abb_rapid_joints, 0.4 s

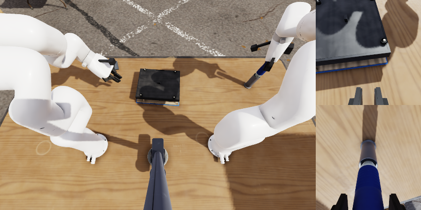R joints 11 1 -39 121 -15 60 -81, 446 -588 203, -11 -21 -97, 88 -48 0, 52. L joints -77 -9 69 140 50 73 -141, 403 229 144, -16 -67 -73, -98 22 1, 15. Head 0 63. Camera -97 0 788, 45 0 -89, 0 -100 0
T_ROB_R: MoveAbsJ [11.4,0.7,-39.3,121.2,-15.5,59.5,-81.0], vmax, fine, tool0;
T_ROB_R: g_MoveTo 52.0;
T_ROB_L: MoveAbsJ [-76.6,-8.6,69.0,140.3,50.1,72.7,-140.6], vmax, fine, tool0;
T_ROB_L: g_MoveTo 15.3;
Set_head [-0.1,63.0];

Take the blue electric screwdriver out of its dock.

T_ROB_R: MoveAbsJ [11.4,1.0,-39.2,121.5,-15.3,58.9,-81.1], vmax, fine, tool0;
T_ROB_R: g_MoveTo 9.2;
T_ROB_L: MoveAbsJ [-74.6,-30.5,64.5,142.2,47.8,67.4,-131.9], vmax, fine, tool0;
Set_head [-0.2,63.0];
